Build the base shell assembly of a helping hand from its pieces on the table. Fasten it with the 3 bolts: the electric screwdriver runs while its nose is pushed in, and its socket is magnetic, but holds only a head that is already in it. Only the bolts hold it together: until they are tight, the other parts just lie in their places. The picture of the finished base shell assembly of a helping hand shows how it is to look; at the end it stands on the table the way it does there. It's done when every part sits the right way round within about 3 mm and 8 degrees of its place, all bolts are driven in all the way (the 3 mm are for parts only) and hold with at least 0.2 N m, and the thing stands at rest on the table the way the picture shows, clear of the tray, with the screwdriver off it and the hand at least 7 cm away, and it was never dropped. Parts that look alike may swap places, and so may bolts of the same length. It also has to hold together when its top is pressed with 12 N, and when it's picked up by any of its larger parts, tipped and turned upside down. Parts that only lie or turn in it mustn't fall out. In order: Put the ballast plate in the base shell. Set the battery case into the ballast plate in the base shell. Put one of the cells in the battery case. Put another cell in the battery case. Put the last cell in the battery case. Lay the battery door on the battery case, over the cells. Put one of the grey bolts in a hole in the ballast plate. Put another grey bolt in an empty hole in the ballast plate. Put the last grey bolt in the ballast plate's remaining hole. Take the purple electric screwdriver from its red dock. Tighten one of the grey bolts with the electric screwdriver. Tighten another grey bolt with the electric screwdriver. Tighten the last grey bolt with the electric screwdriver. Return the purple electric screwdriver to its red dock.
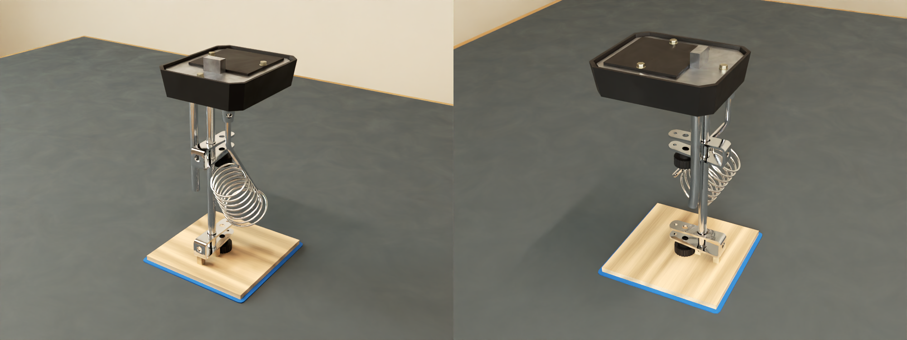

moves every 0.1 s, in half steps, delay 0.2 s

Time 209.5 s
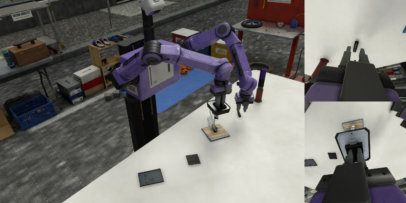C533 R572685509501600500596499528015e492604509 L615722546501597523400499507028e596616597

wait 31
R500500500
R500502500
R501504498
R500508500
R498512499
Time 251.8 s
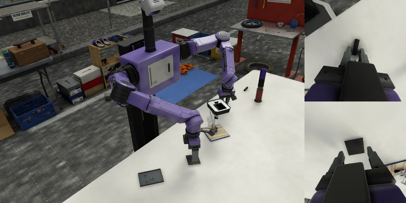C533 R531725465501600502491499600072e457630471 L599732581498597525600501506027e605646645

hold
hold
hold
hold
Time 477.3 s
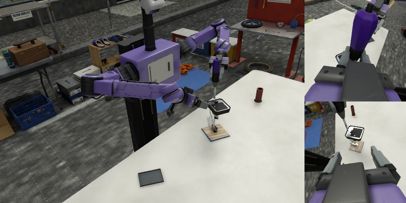C533 R539659484559562552566499425094e426620475 L567650520466542416407499537034e601625648

L500506500
hold
hold
L501500503
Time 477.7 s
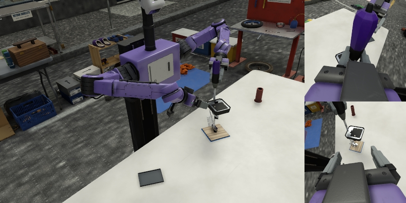C533 R539658484559562552566499425094e426620475 L567652520466542416407498537034e601626648

hold
hold
hold
hold
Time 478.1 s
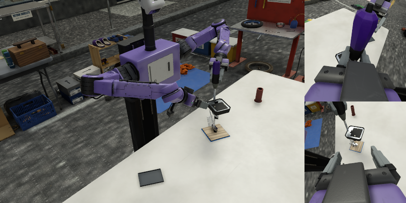C533 R539658484559562552566499425094e426620475 L567653520466542416407498537034e601626648

hold
hold
L498500499
L498502499
hold
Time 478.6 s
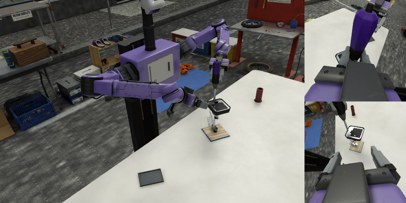C533 R539658484559562552566499425094e426620475 L567653520466542416407498537034e601626648

L498504499
hold
L500504500
hold
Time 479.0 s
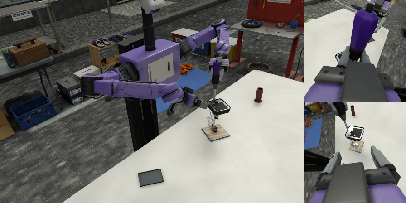C533 R539658484559562552566499425094e426620475 L567653519466542416407499537034e601626648

hold
L500504500
hold
L499504502
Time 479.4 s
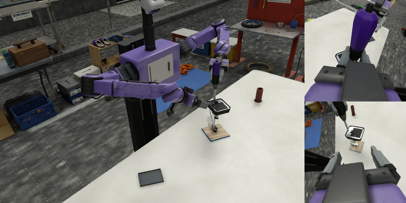C533 R539658484559562552566499425094e426620475 L567653520466542416407499537034e601626648

hold
L497502501
hold
L497504498
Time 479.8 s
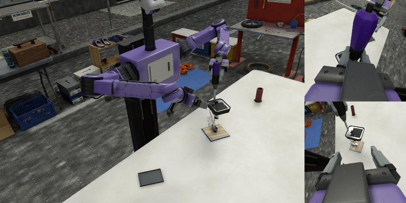C533 R539658484559562552566499425094e426620475 L567654520466542416407499537034e601626648

L498504496
hold
hold
L501502498
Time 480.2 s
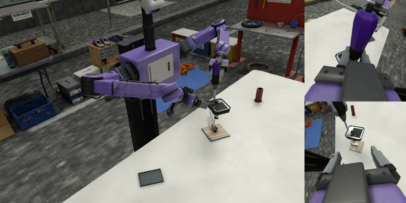C533 R539658484559562552566499425094e426620475 L567654520466542416407499537034e601626648

L503504499
L503504502
hold
L499502502
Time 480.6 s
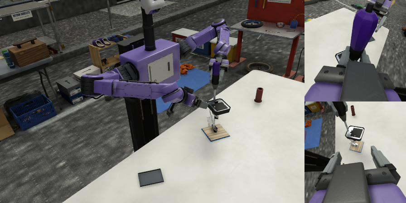C533 R539658484560562552566499425094e426620475 L567654519466542416407499537034e601626648

hold
L497504501
hold
L500504500
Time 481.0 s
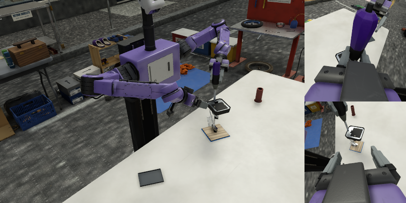C533 R539658484560562552566499425094e426620475 L567654520466542416407499537034e601626648

hold
hold
hold
hold
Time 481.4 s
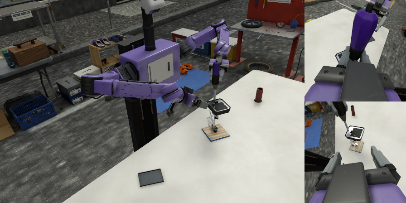C533 R539658484560562552566499425094e426620475 L567654520466542416407499537034e601626648

hold
hold
hold
Le478446497
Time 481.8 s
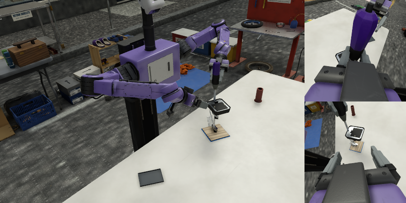C533 R539658484560562552566499425094e426620475 L567654520466542416407499537034e601626648

hold
hold
L501504498
hold
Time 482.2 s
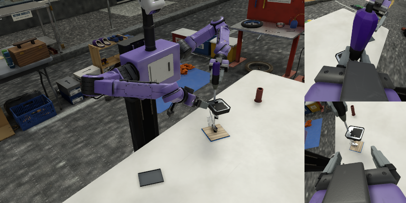C533 R539658485559562552566499425094e426620475 L567654520466542416407499537034e599622648

hold
hold
hold
hold
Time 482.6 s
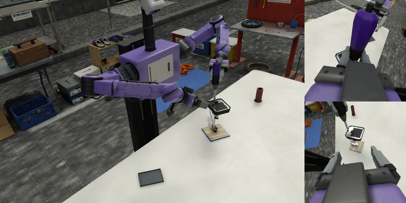C533 R539658484559562552566499425094e426620475 L567654520466542416407499537034e598620648

hold
hold
L500504500
hold
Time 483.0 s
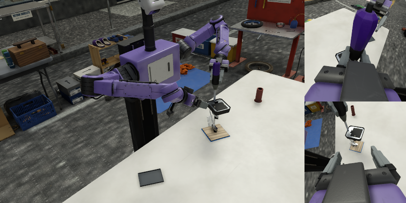C533 R539658484560562552566499425094e426620475 L567654520466542416407499537034e598620648

hold
hold
hold
hold
